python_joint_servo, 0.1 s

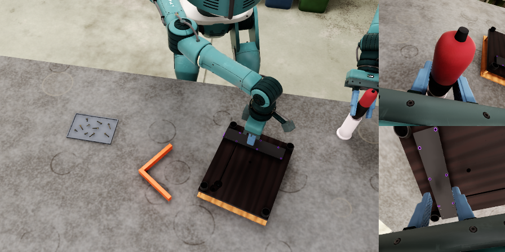R joints 96 -6 -90 36 -86 94 -16, 588 11 864, 0 -1 -100, 86 -52 0, 36. L joints 118 77 -124 111 -117 24 35, 565 328 903, 82 -27 -50, -31 -95 1, 34. Torso joints 247. Base. Camera 1154 -239 1830, -54 6 -84, 10 100 0
right.servo_j([1.667, -0.107, -1.577, 0.633, -1.506, 1.643, -0.281])
right.gripper.move(0.036)
left.servo_j([2.053, 1.337, -2.165, 1.941, -2.043, 0.426, 0.607])
left.gripper.move(0.034)
torso.move(0.247)
base.move(0.000, 0.000, 0.000)

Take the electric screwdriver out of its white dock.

right.servo_j([1.662, 0.063, -1.578, 0.894, -1.516, 1.603, -0.105])
right.gripper.move(0.010)
left.servo_j([2.110, 1.343, -2.134, 1.942, -1.934, 0.491, 0.519])
left.gripper.move(0.010)
